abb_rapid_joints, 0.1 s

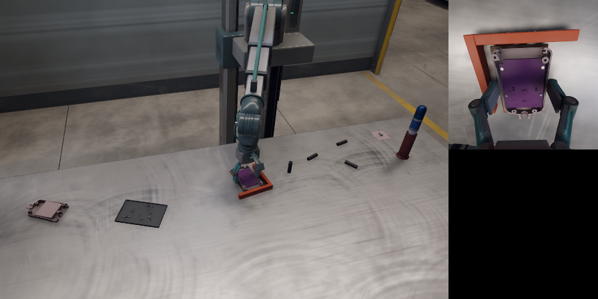R joints 24 77 142 95 0 -77 147, 672 -274 19, 0 1 -100, 16 -99 -1, 76. Torso joints 670. Base. Camera 1570 -610 888, -76 21 -62, 26 97 1
MoveAbsJ [23.9,77.2,141.7,95.1,0.4,-77.2,146.7], vmax, fine, tool0;
g_MoveTo 76.0;
Set_torso [670.0];
Set_base [0.0,0.0,0.0];

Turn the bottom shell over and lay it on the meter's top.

MoveAbsJ [23.9,77.7,141.0,94.5,0.4,-77.7,146.7], vmax, fine, tool0;
